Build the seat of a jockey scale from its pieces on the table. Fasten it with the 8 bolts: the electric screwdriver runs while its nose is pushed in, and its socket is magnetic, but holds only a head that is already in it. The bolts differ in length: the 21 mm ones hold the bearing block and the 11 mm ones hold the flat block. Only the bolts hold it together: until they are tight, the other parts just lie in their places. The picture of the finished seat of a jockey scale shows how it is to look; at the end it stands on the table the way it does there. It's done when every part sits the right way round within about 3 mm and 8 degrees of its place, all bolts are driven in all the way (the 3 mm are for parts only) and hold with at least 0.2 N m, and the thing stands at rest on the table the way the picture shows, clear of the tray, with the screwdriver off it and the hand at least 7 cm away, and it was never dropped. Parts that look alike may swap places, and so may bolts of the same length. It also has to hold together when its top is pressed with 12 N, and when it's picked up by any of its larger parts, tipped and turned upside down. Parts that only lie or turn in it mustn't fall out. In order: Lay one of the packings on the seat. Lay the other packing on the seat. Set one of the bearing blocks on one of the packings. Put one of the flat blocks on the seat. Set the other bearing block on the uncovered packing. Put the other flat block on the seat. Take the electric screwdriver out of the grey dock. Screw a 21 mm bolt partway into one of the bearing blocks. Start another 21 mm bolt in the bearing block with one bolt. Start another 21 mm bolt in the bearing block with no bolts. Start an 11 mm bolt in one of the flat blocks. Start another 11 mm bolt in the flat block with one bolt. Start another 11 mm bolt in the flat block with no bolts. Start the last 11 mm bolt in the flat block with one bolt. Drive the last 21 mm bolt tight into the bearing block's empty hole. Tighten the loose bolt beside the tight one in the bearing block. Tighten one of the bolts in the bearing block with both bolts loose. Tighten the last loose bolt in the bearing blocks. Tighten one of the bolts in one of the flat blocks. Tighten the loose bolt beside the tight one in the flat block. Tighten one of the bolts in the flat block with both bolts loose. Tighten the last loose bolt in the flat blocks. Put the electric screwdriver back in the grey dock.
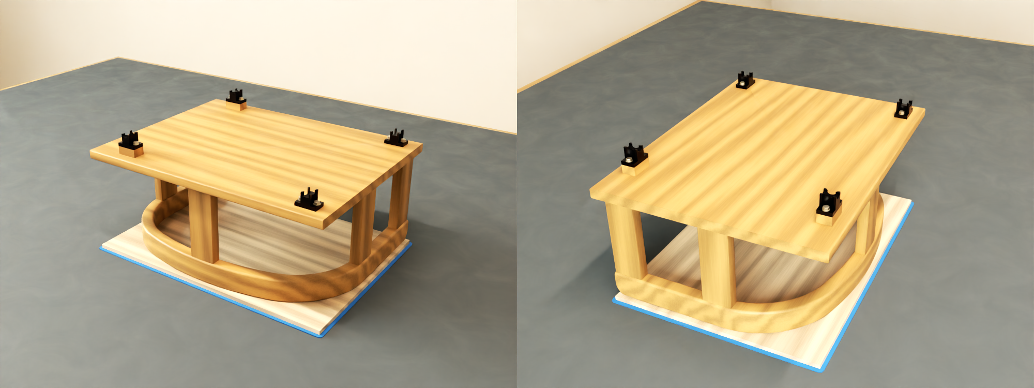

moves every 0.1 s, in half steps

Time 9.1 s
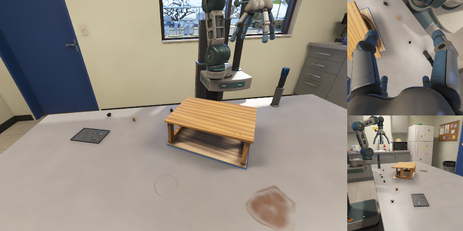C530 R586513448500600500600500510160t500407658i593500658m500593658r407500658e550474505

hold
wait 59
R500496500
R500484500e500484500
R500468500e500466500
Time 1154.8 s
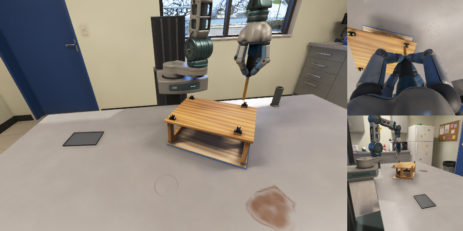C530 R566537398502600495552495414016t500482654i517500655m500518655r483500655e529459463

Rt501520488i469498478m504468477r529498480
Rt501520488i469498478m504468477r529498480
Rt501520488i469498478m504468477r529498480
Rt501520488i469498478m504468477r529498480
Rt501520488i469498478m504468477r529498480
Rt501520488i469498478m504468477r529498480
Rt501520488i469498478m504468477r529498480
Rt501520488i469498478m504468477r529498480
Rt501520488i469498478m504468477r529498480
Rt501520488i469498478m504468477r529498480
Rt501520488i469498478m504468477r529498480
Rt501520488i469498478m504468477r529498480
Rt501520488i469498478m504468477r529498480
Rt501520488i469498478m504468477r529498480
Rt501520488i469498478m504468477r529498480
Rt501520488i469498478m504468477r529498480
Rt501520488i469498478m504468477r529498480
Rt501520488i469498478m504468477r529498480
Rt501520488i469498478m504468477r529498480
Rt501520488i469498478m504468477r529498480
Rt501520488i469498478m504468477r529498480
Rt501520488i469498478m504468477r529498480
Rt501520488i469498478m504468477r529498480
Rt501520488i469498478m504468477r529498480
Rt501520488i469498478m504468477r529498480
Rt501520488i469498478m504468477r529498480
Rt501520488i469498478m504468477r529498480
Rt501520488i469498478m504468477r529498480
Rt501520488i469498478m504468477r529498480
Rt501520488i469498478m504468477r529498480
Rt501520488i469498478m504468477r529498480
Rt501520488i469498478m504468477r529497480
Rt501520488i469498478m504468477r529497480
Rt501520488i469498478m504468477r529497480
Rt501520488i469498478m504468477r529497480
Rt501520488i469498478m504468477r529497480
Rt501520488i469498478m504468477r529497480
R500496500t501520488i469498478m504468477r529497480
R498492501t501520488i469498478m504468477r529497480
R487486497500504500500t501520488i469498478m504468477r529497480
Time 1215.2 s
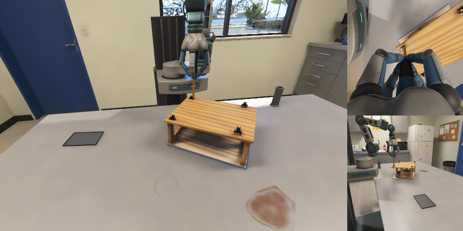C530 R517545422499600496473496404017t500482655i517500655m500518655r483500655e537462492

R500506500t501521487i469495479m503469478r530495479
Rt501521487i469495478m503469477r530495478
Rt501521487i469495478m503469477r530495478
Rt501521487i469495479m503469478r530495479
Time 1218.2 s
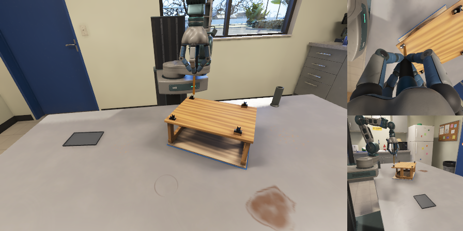C530 R518539422499600497473496404017t500482655i518500655m500518655r483500655e537462493

Rt501521487i469495478m503469477r530495479
Rt501521487i469495479m503469478r530495479
Rt501521487i469495479m503469478r530495479
Rt501521487i469495478m503469477r530495479
Rt501521487i469495478m503469477r530495479
Rt501521487i469495478m503469477r530495479
Rt501521487i469495479m503469478r530495479
Rt501521487i469495479m503469478r530495479
Rt501521487i469495478m503469477r530495479
Rt501521487i469495478m503469477r530495479
Rt501521487i469495478m503469477r530495479
Rt501521487i469495479m503469478r530495479
Rt501521487i469495479m503469478r530495479
Rt501521487i469495478m503469477r530495479
Rt501521487i469495478m503469477r530495479
Rt501521487i469495478m503469477r530495479
Rt501521487i469495479m503469478r530495479
Rt501521487i469495479m503469478r530495479
Rt501521487i469495478m503469477r530495479
Rt501521487i469495478m503469477r530495479
Rt501521487i469495478m503469477r530495479
Rt501521487i469495479m503469478r530495479
Rt501521487i469495479m503469478r530495479
Rt501521487i469495478m503469477r530495479
Rt501521487i469495478m503469477r530495479
Rt501521487i469495478m503469477r530495479
Rt501521487i469495479m503469478r530495479
Rt501521487i469495479m503469478r530495479
Rt501521487i469495478m503469477r530495479
Rt501521487i469495478m503469477r530495479
Rt501521487i469495478m503469477r530495479
Rt501521487i469495478m503469477r530495479
Rt501521487i469495478m503469477r530495479
Rt501521487i469495479m503469478r530495479
Rt501521487i469495479m503469478r530495479
Rt501521487i469495478m503469477r530495479
R500496500t501521487i469495478m503469477r530495479
R501494502t501521487i469495478m503469477r530495479
R509486504500496500500t501521487i469495478m503469477r530495479
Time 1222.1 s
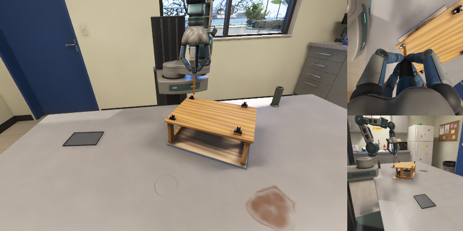C530 R518539422499600497473497404017t500482655i518500655m500518655r483500655e537462493

R527472507500490500500t501521487i469495478m503469477r530495479
R549462514500482500500t501521487i469495478m503469477r530495479
R572460522500474500500t501521487i469495479m503469478r530495479
R586466528500470500500t501521487i469495479m503469478r530495479
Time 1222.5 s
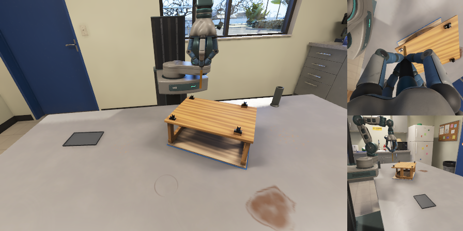C530 R528532425499600497485496401017t500482655i518500655m500518655r483500655e536463499

R596478532500468500500t501521487i469495478m503469477r530495479
R600488531502466499500t501521487i469495478m503469477r530495479
R601496528502464499500t501521487i469495478m503469477r530495479
R601500528502464499500t501521487i469495478m503469477r530495479
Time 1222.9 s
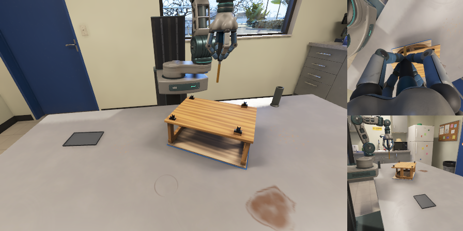C530 R549529431499600497510497401017t500482655i518500655m500518655r483500655e530462502

R601502528499464498500t501521487i469495478m503469477r530495479
R601502528499464498500t501521487i469495478m503469477r530495479e509490487
R601500528501464498500t501521487i469495478m503469477r530495479
R601498528501464498500t501521487i469495478m503469477r530495479
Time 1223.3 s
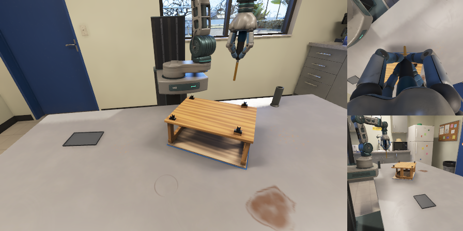C530 R572529437500600498537498407017t500482655i518500655m500518655r483500655e531460499

R601496528501464498500t501521487i469495478m503469477r530495479
R601498528499464498500t501521487i469495478m503469477r530495479
R603500528499464498500t501521487i469495478m503469477r530495479
R605500527501464498500t501521487i469495478m503469477r530495479
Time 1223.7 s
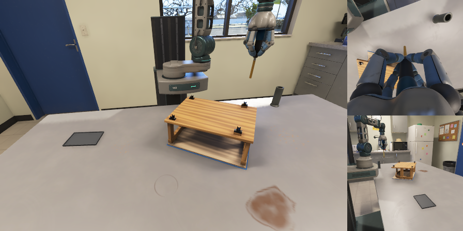C530 R594529444500600498560498420017t500482655i518500655m500518655r483500655e539459492

R605502527501464498500t501521487i469495478m503469477r530495479
R603506528499466496500t501521487i469495478m503469477r530495479
R599514527499466496500t501521487i469495478m503469477r530495479
R594526526501466498500t501521487i469495478m503469477r530495479
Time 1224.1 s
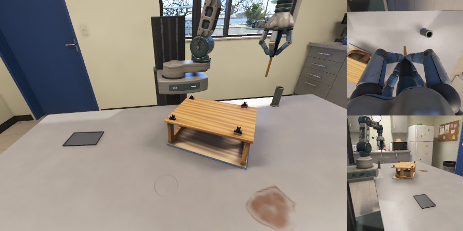C530 R616530450501600498579498438017t500482655i518500655m500518655r483500655e552462486

R592536525501466498500t501521487i469495478m503469477r530495479
R590542525499468498500t501521487i469495478m503469477r530495479
R590544527499468496500t501521487i469495478m503469477r530495479e571536493
R581544524499470496500t501521487i469495478m503469477r530495479
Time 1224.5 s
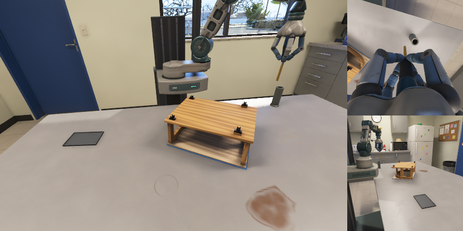C530 R636539456502600499591498459017t500482655i518500655m500518655r483500655e567468483

R564538516499476498500t501521487i469495478m503469477r530495479
R541528507501484498500t501521487i469495478m503469477r530495479
R519516501t501521487i469495478m503469477r530495479
R506506498t501521487i469495478m503469477r530495479
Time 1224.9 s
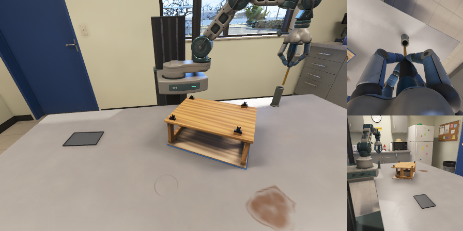C530 R646546459502600500596498471017t500482655i518500655m500518655r483500655e576474481

R501500498499500498500t501521487i469495478m503469477r530495479
R499498498t501521487i469495478m503469477r530495479
Rt501521487i469495478m503469477r530495479
Rt501521487i469495478m503469477r530495479
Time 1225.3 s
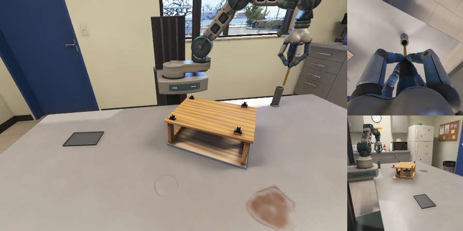C530 R646546459503600499596497471017t500482655i518500655m500518655r483500655e576474481

Rt501521487i469495478m503469477r530495479
Rt501521487i469495478m503469477r530495479
Rt501521487i469495478m503469477r530495479
Rt501521487i469495478m503469477r530495479
Rt501521487i469495478m503469477r530495479
Rt501521487i469495478m503469477r530495479
Rt501521487i469495478m503469477r530495479
Rt501521487i469495478m503469477r530495479
Rt501521487i469495478m503469477r530495479
Rt501521487i469495478m503469477r530495479
Rt501521487i469495478m503469477r530495479
Rt501521487i469495478m503469477r530495479
Rt501521487i469495478m503469477r530495479
Rt501521487i469495478m503469477r530495479
Rt501521487i469495478m503469477r530495479
Rt501521487i469495478m503469477r530495479
Rt501521487i469495478m503469477r530495479
Rt501521487i469495478m503469477r530495479
Rt501521487i469495478m503469477r530495479
Rt501521487i469495478m503469477r530495479
Rt501521487i469495478m503469477r530495479
Rt501521487i469495478m503469477r530495479
Rt501521487i469495478m503469477r530495479
Rt501521487i469495478m503469477r530495479
Rt501521487i469495478m503469477r530495479
Rt501521487i469495478m503469477r530495479
Rt501521487i469495478m503469477r530495479
Rt501521487i469495478m503469477r530495479
Rt501521487i469495478m503469477r530495479
Rt501521487i469495478m503469477r530495479
Rt501521487i469495478m503469477r530495479
Rt501521487i469495478m503469477r530495479
Rt501521487i469495478m503469477r530495479
Rt501521487i469495478m503469477r530495479
R499500502t501521487i469495478m503469477r530495479
R495502505t501521487i469495478m503469477r530495479
R492512510t501521487i469495478m503469477r530495479
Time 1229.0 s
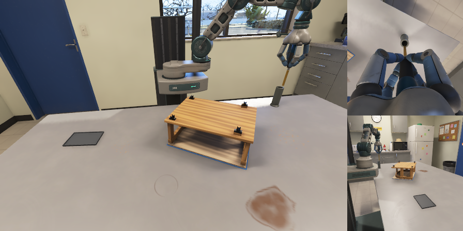C530 R646547459503600499596497471017t500482655i518500655m500518655r483500655e575473482

R493522512t501521487i469495478m503469477r530495479
R494538510t501521487i469495478m503469477r530495479
R497550505t501521487i469495478m503469477r530495479
R496556501t501521487i469495478m503469477r530495479
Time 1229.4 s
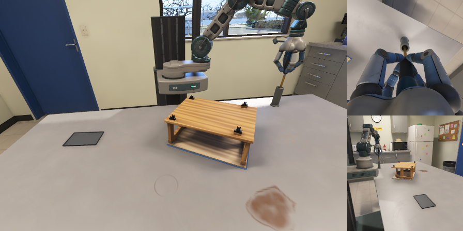C530 R645556461503600499596497471017t500482655i518500655m500518655r483500655e576473483

R496556501t501521487i469495478m503469477r530495479
R498556501t501521487i469495478m503469477r530495479
R498552501t501521487i469495478m503469477r530495479
R498542501t501521487i469495478m503469477r530495479
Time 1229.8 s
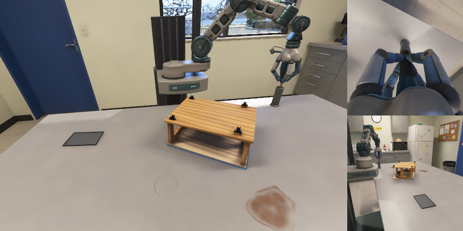C530 R644569461503600499596497471017t500482655i518500655m500518655r483500655e578476482

R498530501t501521487i469495478m503469477r530495479
R501522502t501521487i469495478m503469477r530495479
R501518502t501521487i469495478m503469477r530495479
R500516500t501521487i469495478m503469477r530495479
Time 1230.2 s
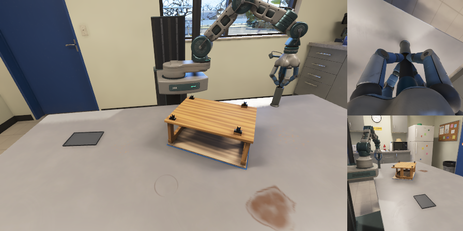C530 R645574461503600499596497471017t500482655i518500655m500518655r483500655e580478482

R502514499t501521487i469495478m503469477r530495479
R502510499t501521487i469495478m503469477r530495479
R502506499t501521487i469495478m503469477r530495479
Rt501521487i469495478m503469477r530495479
